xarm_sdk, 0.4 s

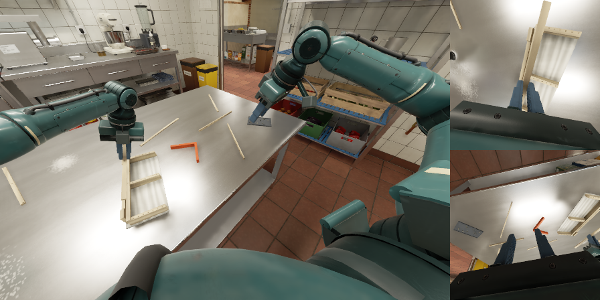R 446 -296 282, 38 18 -91, -42 91 0, 40. L 583 132 154, -1 34 -94, 3 -94 -34, 10. Base. Head -24 42. Camera 106 -34 512, 68 -30 -67, -40 -91 0
right.set_servo_cartesian([445.7, -296.0, 281.8, 179.9, 24.9, -154.9])
right.set_gripper_position(306)
left.set_servo_cartesian([583.3, 131.8, 153.6, -160.3, 0.1, 1.7])
left.set_gripper_position(79)
base.move(0.0, 0.0, 0.0)
head.move(-23.8, 42.1)

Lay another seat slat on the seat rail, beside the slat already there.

left.set_servo_cartesian([581.7, 135.0, 85.7, -160.4, 0.0, 1.6])
left.set_gripper_position(1)
